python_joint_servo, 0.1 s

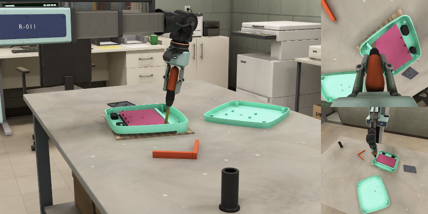R joints -12 88 138 138 8 -95 -32, 733 181 164, -14 12 -98, -69 70 18, 30. Torso joints 675. Base. Camera 56 -1239 473, 40 89 -23, 91 -41 -1
arm.servo_j([-0.218, 1.544, 0.138, 0.138, 0.135, -1.655, -0.553])
arm.gripper.move(0.030)
torso.move(0.675)
base.move(0.000, 0.000, 0.000)

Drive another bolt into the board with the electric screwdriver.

arm.servo_j([-0.215, 1.530, 0.139, 0.139, 0.123, -1.628, -0.560])
arm.gripper.move(0.020)
torso.move(0.674)
